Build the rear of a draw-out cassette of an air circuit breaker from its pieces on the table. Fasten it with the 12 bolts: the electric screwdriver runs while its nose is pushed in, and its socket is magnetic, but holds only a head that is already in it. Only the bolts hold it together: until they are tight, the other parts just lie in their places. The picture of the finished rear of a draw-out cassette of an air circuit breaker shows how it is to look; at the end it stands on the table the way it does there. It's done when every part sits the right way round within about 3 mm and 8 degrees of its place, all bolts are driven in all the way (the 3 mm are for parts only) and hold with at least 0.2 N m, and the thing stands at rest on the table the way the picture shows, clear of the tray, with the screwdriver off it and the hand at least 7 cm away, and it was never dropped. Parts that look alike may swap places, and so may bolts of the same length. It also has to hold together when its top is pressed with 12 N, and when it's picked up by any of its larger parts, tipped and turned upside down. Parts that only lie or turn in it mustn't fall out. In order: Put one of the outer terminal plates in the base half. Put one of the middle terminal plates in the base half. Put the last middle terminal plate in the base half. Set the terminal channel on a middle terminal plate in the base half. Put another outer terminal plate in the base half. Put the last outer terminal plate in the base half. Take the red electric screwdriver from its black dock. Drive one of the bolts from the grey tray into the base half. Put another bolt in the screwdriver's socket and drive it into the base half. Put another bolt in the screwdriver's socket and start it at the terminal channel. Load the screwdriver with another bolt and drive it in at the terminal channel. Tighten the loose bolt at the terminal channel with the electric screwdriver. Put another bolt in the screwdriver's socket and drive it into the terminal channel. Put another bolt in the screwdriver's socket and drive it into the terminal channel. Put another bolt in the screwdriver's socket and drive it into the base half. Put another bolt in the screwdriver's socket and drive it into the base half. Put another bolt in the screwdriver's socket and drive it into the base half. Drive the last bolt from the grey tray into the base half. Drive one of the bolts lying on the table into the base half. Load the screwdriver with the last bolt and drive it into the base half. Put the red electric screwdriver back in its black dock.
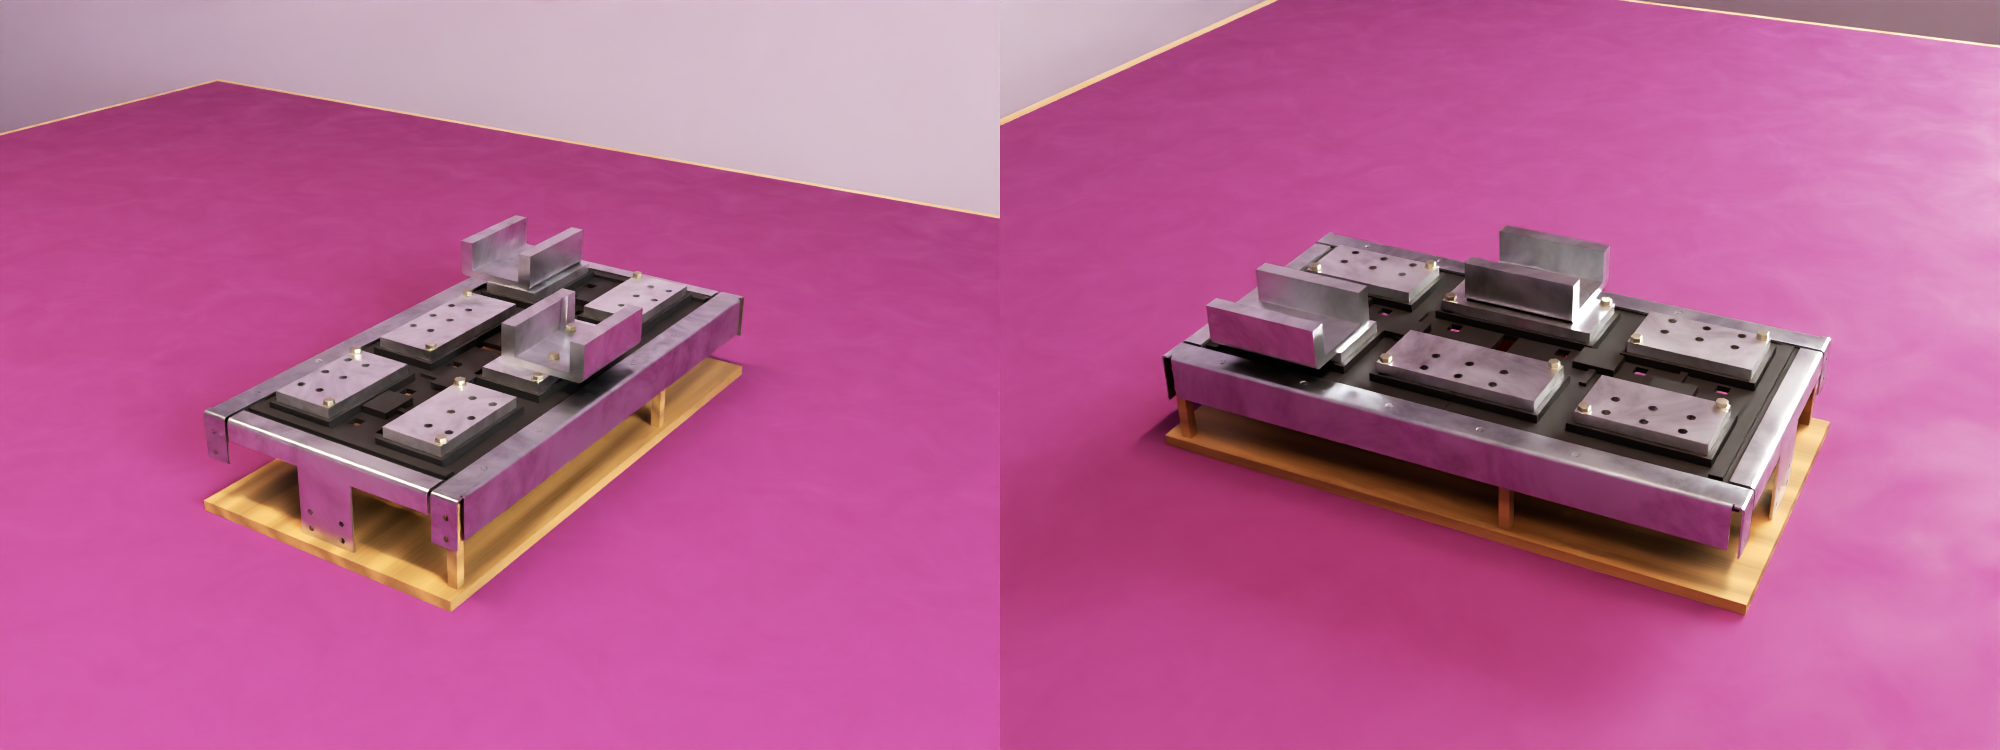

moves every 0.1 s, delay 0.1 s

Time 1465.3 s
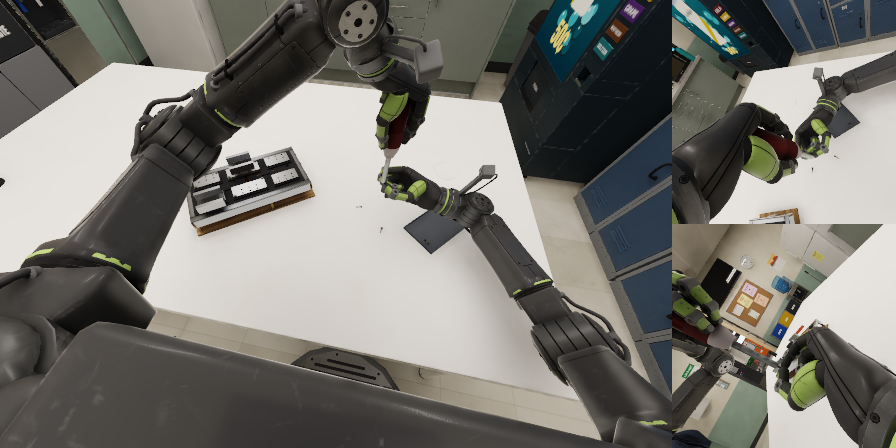C556 R520603341409481462461500592000t519541606i519554608m506545563r490543556l478542551e588609263 L522572342497600499417496444026t514477624i523437625m506435625r490457557l478459551e439563325 E512556

Rt500495500i500505500
Rt500496500m500499504r500499502l501498502
R499499499t499497500i499502500m500500506r500497504l500499503
Rm500500506r500498506l501498505
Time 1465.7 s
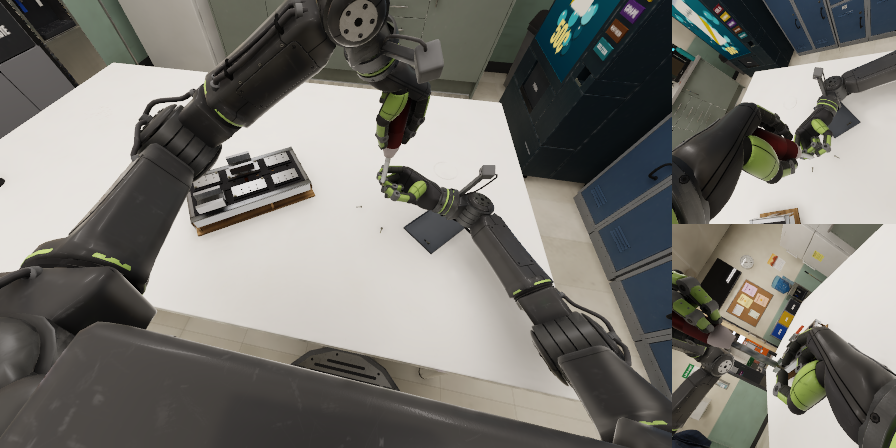C556 R520603341409481462461500592001t519535606i519560608m506544565r490542557l478541552e588609263 L522572342496600499417496444026t514477624i523437625m506435625r490457557l478459551e439563325 E512556

Rm500500506r500499503l500499503
Rm500500505r500500502
Rm500499504r500500502l500500502
R500499499m500500502
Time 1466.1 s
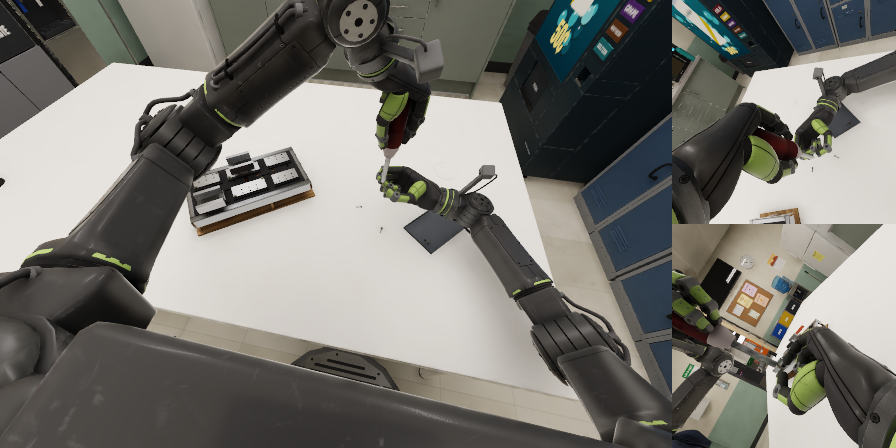C556 R520603341409481462461500592003t518534606i518560608m507544572r490540562l478540556e588609263 L522572342496600499417496444026t514477624i523437625m506435625r490457557l478459551e439563325 E512556

R501500499m500500502r500500502
R502500500t500503500i500497500r500500503l500499502
R506503501504500499500t500501500i500499500m500500501r500500502
R511505501509500498500t500503499i500497499m500500498r500500499l501500500
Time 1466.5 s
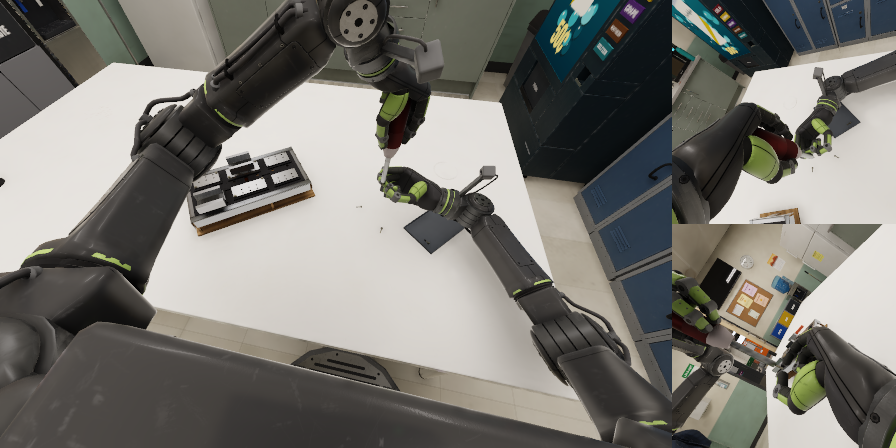C556 R521604342410481462461499592002t518535606i518559608m507544574r490540565l478539558e588609263 L522572342496600499417496444026t514477624i523437625m506435625r490457557l478459551e439563325 E512556

R516507500519501495500t500504498i500496498m500500497r500500497l501501497 L498496501
R519508498530501491500t500503499i500497499m500500497e501493509 L495495503
R519509496539498489500t500503499i500497499m500500497r500500497 L487495510
R517509494543495488500t500498502i500502502m500500503r500500502l500499502 L479496517
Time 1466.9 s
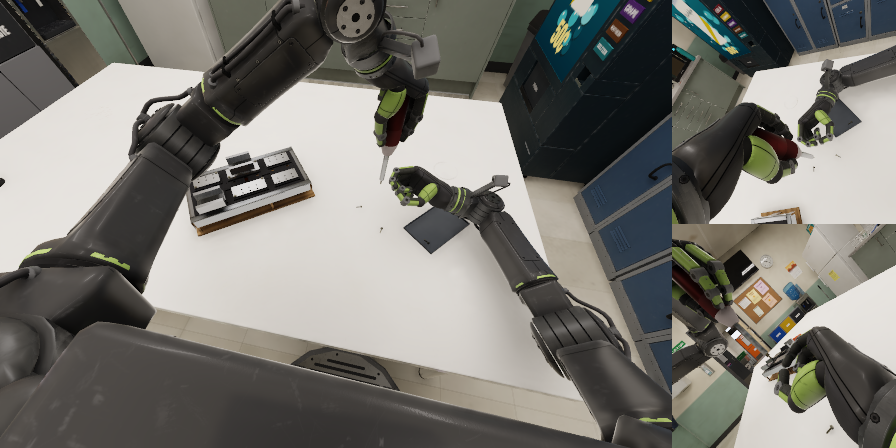C556 R528608342409504460460472587000t518538605i519556606m507543571r490540563l479540556e587608266 L521572343496600499417496444026t514477624i523437625m506435625r490457557l478459551e439563325 E512556

R515509492544491488500m500500502r500500502 L470498524
R516510491544488488500t500497501r500501503e501482520 L464501529500501500500
R516512491542484487500i500502500m499500501r500500502l500500502 L461504531
R517513490540480486500t500498500 L461507530e473503493
